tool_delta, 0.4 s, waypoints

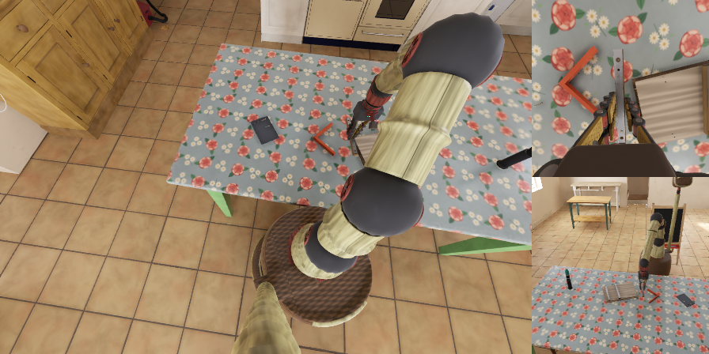R 392 772 555, 0 100 1, 100 0 2, 16. Base. Camera 1623, 0 91 40, 100 0 0

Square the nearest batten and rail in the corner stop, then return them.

R457610504500499481484 B500500500
